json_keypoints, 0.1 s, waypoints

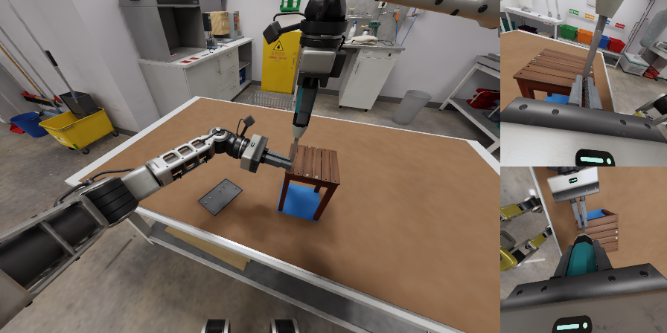R 459 -115 363, 1 -1 -100, 96 -27 1, 34. L 464 -104 211, -30 -94 -16, -95 30 0, 7. Base. Head 0 44. Camera 122 0 530, 72 0 -70, 0 -100 0
{"right": {"points": [458.4, -113.6, 482.8, 433.4, -107.2, 362.6, 485.3, -122.0, 363.1]}, "left": {"points": [499.4, 8.7, 231.0, 450.9, -100.2, 211.5, 476.9, -108.3, 211.4]}, "base": [0.0, 0.0, 0.000], "head": [-0.001, 0.770]}

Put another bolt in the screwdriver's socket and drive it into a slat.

{"right": {"points": [458.5, -113.1, 487.8, 449.3, -111.6, 367.7, 469.6, -117.3, 367.9]}, "left": {"points": [499.6, 8.9, 229.2, 451.0, -99.8, 208.7, 477.5, -108.1, 208.6]}, "head": [-0.005, 0.760]}
